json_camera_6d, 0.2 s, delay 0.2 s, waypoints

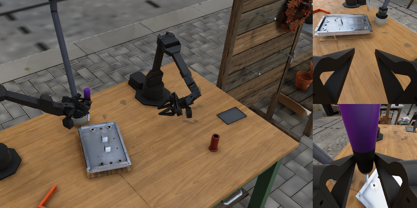R -335 -11 1928, 47 -18 86, 84 38 -38, 31. L 21 36 2002, -89 41 21, -12 -63 77, 40. Camera 2194, 7 -78 -63
{"right": {"position": [-0.335, -0.011, 1.928], "rotation": [0.257, -0.910, -0.325, 0.843, 0.375, -0.385], "gripper": 0.031}, "left": {"position": [0.021, 0.036, 2.002], "rotation": [-0.448, -0.658, -0.605, -0.115, -0.628, 0.769], "gripper": 0.040}}

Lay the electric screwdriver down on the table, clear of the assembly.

{"right": {"position": [-0.345, -0.002, 1.916], "rotation": [0.260, -0.939, -0.224, 0.838, 0.335, -0.431], "gripper": 0.021}, "left": {"position": [0.021, 0.036, 2.002], "rotation": [-0.435, -0.666, -0.607, -0.108, -0.630, 0.769], "gripper": 0.040}}
